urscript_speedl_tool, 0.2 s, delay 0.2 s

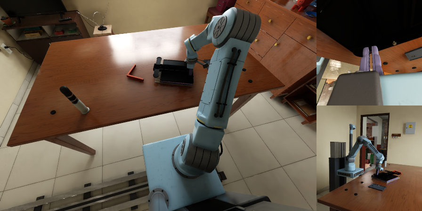R 222 561 621, 16 98 -7, 40 0 92, 6. Base. Camera 622, 0 84 54, 100 0 0

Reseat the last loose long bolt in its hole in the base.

speedl(in_tool([0.000, 0.000, 0.000, 0.00, 0.00, 0.00]), a=5)
rq_move(254)
set_base([0.000, 0.000, 0.00])
